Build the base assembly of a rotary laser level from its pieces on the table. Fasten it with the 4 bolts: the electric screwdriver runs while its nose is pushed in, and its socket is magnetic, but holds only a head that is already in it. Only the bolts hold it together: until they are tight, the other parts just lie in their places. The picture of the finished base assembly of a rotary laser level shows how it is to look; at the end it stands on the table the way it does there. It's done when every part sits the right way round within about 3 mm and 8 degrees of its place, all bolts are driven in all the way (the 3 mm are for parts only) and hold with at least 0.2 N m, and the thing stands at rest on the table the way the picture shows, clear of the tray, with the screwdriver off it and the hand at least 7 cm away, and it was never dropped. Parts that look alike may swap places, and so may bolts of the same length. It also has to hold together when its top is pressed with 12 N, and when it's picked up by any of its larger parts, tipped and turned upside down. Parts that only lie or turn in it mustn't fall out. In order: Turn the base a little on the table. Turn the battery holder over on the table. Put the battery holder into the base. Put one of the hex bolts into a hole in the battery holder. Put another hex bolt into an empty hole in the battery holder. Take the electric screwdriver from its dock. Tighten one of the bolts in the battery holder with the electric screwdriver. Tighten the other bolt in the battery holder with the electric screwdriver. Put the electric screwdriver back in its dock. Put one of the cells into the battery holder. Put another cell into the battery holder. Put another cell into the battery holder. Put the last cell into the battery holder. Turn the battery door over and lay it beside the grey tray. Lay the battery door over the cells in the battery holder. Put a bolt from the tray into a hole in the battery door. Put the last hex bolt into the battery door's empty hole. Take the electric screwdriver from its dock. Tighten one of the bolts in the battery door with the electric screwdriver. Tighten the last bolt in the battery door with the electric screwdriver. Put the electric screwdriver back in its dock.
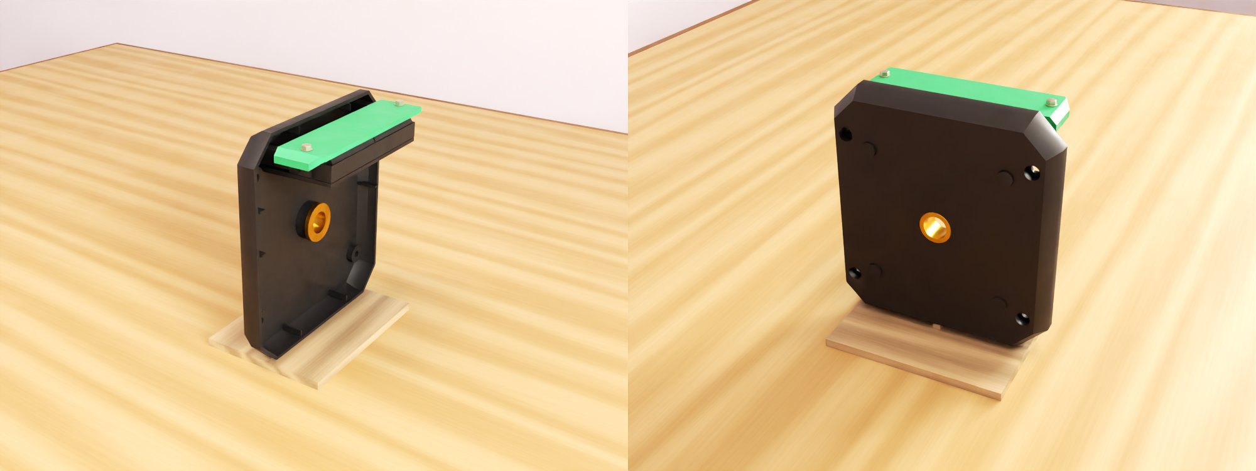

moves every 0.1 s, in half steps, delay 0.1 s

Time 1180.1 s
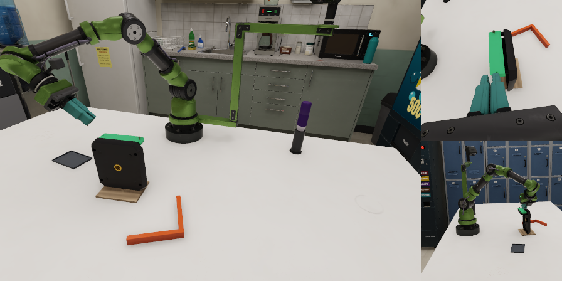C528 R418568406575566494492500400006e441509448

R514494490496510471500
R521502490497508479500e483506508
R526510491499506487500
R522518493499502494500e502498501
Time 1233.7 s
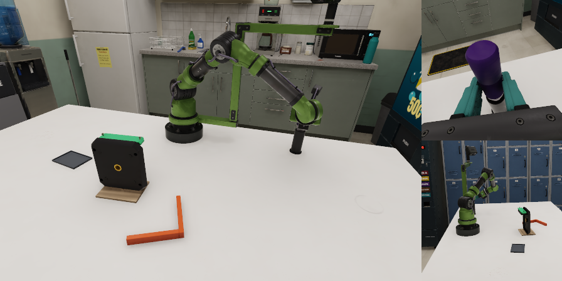C528 R592585460530545584594500466035e513520441

R500500500500500500490
R500500500500500500490
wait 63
R500492500
R500474500
R499448497
R501428496
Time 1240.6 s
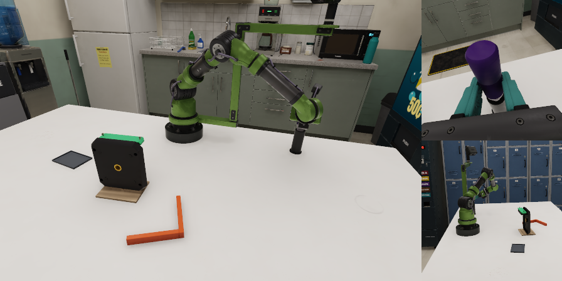C528 R592583460530546584594500466035e513519441

R502416497
R503408499
R495410497501502498500
R480420487501510498500
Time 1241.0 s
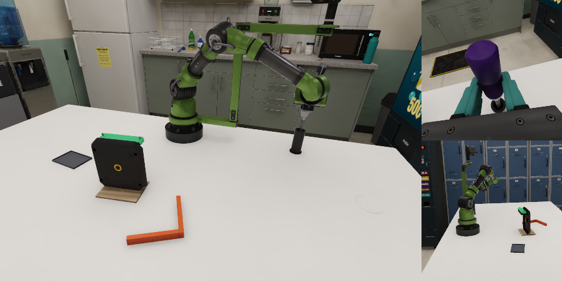C528 R592563460531546583594500466035e508511446

R460440470500518500500
R435466456500528500500
R418484447500534500500
R413490443500536500500
